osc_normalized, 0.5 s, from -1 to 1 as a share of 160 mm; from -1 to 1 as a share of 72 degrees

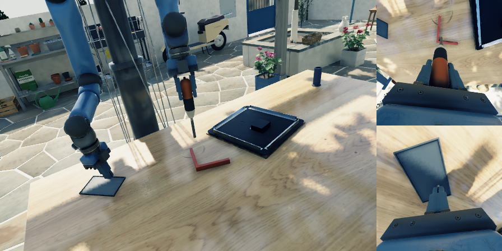R 405 -294 804, 1 12 -99, -69 72 8, 2. L 513 37 1046, 22 -9 -97, 38 92 0, 38. Base. Camera 1183 -272 1342, -80 35 -49, 47 87 -16

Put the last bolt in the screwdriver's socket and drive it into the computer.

[-0.031, -0.148, -0.129, -0.076, 0.006, 0.056, 0.93, 0.000, 0.000, 0.000, 0.000, 0.000, 0.000, 0.37, 0.000, 0.000, 0.000]
